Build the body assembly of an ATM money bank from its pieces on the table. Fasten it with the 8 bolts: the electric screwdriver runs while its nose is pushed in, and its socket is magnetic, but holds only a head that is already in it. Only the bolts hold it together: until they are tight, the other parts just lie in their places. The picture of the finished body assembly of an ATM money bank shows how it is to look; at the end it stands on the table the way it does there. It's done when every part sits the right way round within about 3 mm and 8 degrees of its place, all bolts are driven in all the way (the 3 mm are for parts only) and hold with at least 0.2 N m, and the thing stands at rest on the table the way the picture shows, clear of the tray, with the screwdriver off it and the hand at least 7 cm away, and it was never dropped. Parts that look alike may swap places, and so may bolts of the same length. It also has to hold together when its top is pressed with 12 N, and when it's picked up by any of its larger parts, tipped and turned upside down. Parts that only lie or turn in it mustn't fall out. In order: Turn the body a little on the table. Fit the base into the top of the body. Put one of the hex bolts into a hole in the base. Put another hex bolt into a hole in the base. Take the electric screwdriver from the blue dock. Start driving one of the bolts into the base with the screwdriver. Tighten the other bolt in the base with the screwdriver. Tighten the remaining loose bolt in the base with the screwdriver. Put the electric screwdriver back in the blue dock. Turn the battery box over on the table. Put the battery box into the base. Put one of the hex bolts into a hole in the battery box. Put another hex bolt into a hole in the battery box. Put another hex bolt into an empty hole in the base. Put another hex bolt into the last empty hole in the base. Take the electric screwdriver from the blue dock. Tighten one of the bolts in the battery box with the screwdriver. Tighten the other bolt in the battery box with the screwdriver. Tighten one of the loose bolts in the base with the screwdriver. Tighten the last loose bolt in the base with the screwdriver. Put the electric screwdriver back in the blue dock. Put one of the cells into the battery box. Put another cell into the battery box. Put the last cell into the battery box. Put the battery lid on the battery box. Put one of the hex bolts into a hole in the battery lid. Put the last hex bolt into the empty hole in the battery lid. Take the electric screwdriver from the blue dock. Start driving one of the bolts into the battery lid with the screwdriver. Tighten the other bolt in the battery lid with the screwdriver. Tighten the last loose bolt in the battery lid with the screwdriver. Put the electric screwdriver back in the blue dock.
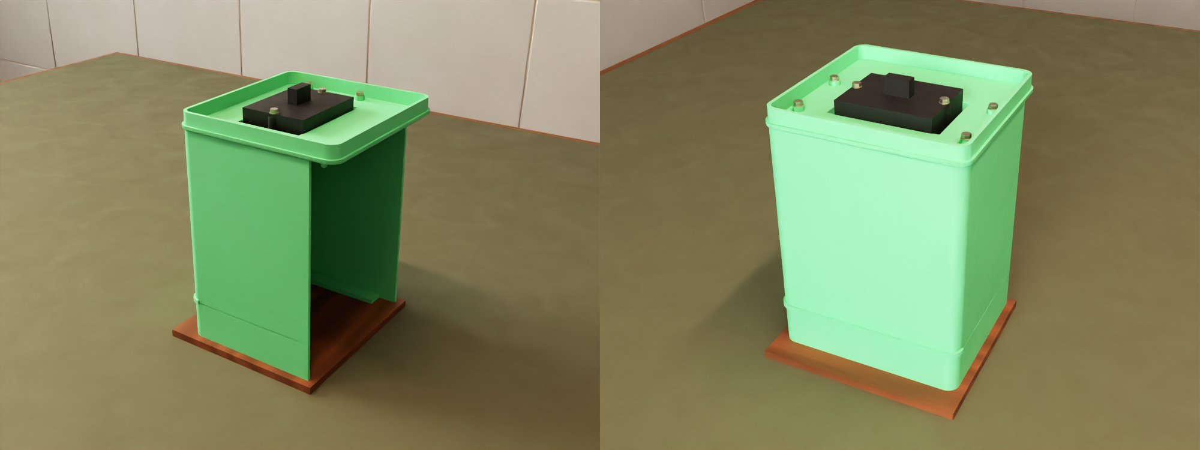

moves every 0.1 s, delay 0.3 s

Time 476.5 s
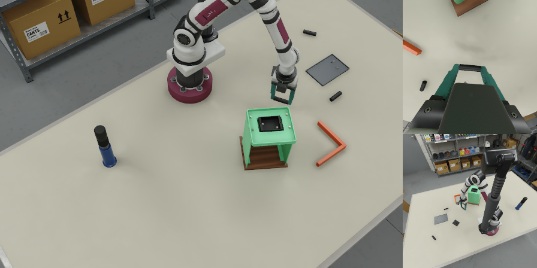C557 R576831503508599509408504540053

R483457475493491500500
R483456472492491501500
R483455470491492501500
R484458466490491501500
R485463462490491502500
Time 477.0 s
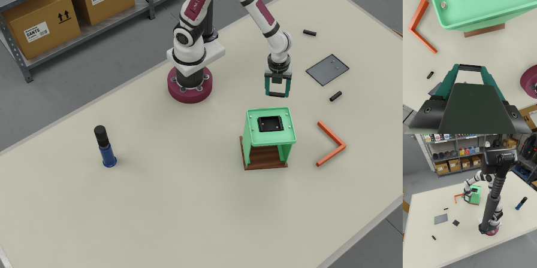C557 R566805490512599500403512520053

R489473456489491503500
R494487449488491503500
R497503452489492503500
R498514461491494503500
R499518474494496502500
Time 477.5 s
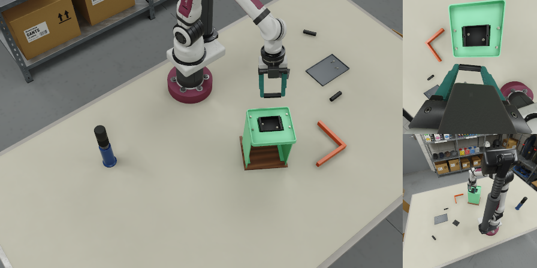C557 R559787470511598485401511502053

R500517487
R500512496
R500506499
hold
hold
